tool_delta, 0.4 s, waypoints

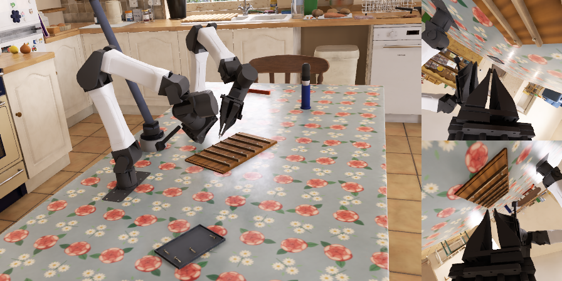R -74 510 1252, 36 62 70, -57 -45 69, 12. L -2 516 1322, -41 49 -77, 90 35 -25, 6. Camera 1389, -3 38 92, 100 7 0

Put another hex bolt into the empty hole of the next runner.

R537515529533522535501 L564486470448512496498
